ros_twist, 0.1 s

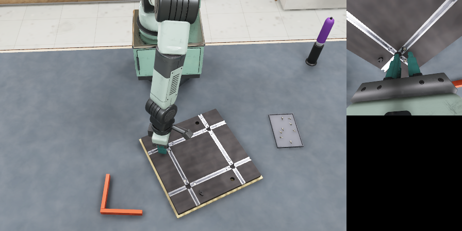R 390 -34 35, 0 0 -100, 97 -25 0, 22. Camera 1001 -31 1071, -58 3 -81, 5 100 0

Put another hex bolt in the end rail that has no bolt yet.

twist: {linear: {x: 0.000, y: -0.001, z: 0.010}, angular: {x: 0.00, y: 0.00, z: 0.00}}
gripper: {position: 0.025}
